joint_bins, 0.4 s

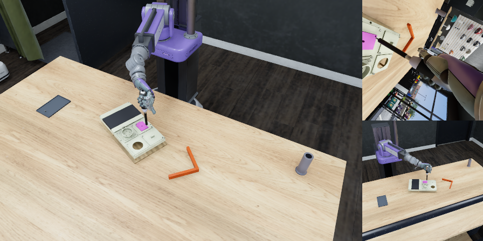R joints -22 93 72 47 -31 -135, 728 342 199, 94 12 -31, -16 98 -11, 0, tips 65 96 79, 21 43 87, 5 36 82, -11 33 77, -28 41 73. Torso joints 520. Base. Camera 1405 922 1021, -62 -34 -71, -50 87 1

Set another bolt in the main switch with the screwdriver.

128 127 128 129 128 126 0 128 128 128 128 128 128 128 128 128 128 128 128 128 128 128 128 128 128 128
